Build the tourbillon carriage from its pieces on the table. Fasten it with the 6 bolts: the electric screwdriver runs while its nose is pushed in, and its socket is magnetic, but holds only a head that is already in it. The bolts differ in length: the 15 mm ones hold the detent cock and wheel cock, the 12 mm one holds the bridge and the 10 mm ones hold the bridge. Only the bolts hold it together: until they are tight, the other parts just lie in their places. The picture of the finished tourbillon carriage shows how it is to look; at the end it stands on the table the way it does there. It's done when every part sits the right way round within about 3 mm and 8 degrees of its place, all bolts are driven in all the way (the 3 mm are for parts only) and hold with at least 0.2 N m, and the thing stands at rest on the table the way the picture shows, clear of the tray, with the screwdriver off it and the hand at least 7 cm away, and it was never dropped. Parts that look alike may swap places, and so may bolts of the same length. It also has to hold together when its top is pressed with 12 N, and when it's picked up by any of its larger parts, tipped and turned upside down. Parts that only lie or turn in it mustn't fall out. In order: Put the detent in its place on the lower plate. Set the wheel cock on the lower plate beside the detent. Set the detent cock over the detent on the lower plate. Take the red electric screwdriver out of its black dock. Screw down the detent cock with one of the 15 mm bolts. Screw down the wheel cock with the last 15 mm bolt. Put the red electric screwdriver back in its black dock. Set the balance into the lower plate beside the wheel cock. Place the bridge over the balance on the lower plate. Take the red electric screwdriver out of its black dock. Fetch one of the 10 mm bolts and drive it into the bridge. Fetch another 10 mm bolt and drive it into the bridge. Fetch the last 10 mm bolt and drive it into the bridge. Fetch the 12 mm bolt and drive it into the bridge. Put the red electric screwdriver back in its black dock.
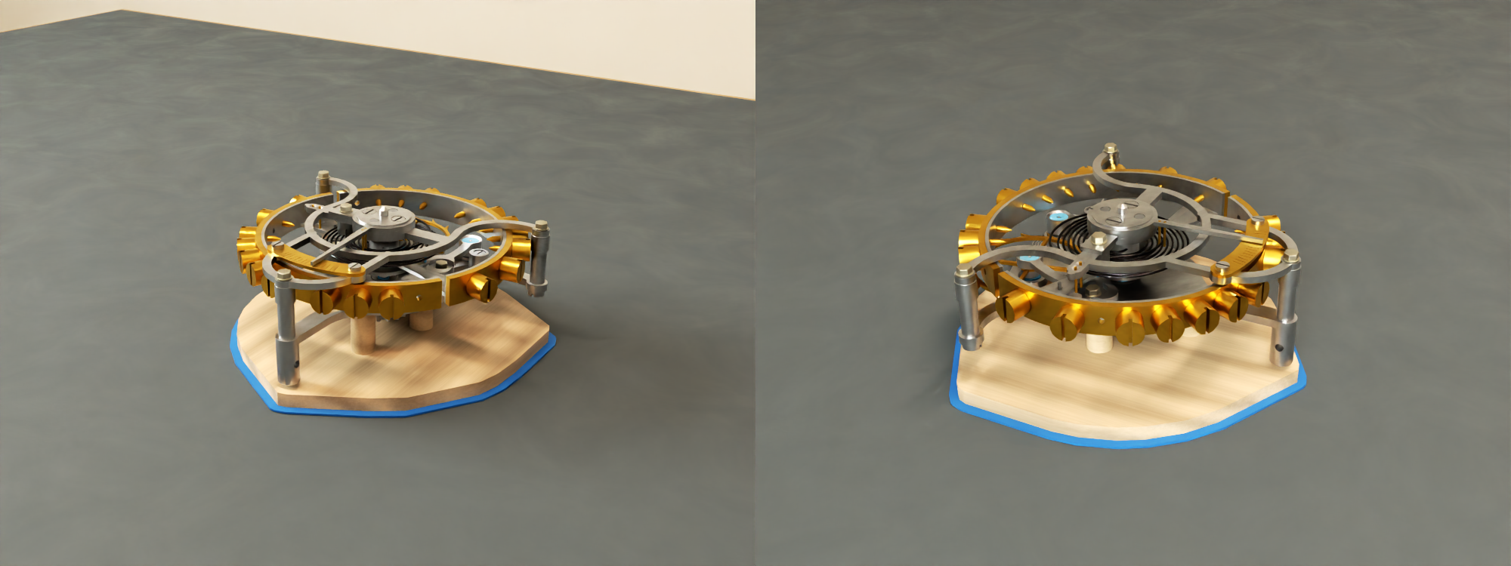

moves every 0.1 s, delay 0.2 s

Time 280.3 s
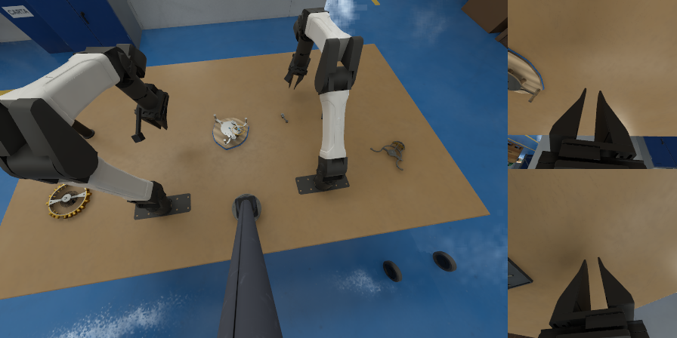C567 R546649411503600498408503539020 L418630345509598515402506517021

hold
hold
R499502500
hold
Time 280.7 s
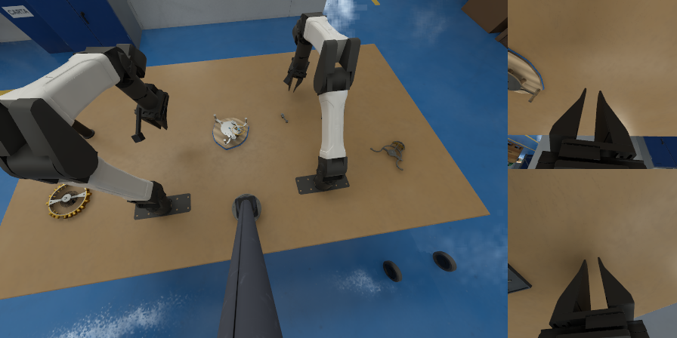C567 R546650411503600497408504539020 L418630345509598515402506517021

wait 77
R500501500
hold
hold
hold
hold
hold
hold
hold
hold
hold
hold
hold
hold
hold
hold
hold
hold
hold
hold
hold
hold
hold
hold
hold
hold
hold
hold
hold
hold
hold
hold
hold
hold
hold
hold
hold
hold
hold
hold
hold
R500499501501500500500
R502495503504501498500
R505489506509502495500
